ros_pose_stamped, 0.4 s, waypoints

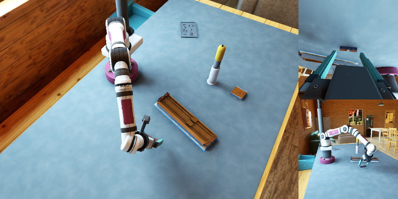R 343 -248 35, -5 60 -80, -100 -9 0, 78. Camera 606 -670 946, -33 51 -80, 84 55 0
pose: {position: {x: 0.3434, y: -0.2484, z: 0.0353}, orientation: {x: -0.700, y: 0.640, z: 0.233, w: 0.216}}
gripper: {position: 0.0777}

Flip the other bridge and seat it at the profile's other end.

pose: {position: {x: 0.3432, y: -0.2422, z: 0.0377}, orientation: {x: -0.735, y: 0.671, z: 0.070, w: 0.066}}
gripper: {position: 0.0747}
